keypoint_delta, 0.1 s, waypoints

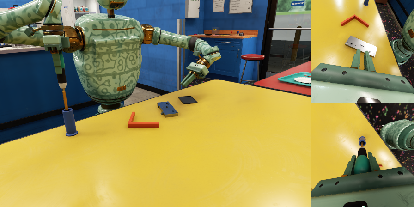R -351 147 780, -1 100 0, -19 0 98, 34. L 137 285 1043, -71 62 -34, -44 0 90, 12. Base. Camera 411, -1 35 94, 100 3 0

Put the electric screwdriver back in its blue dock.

R499542502498500510501501491 L500500500501500500500500500 B500500500
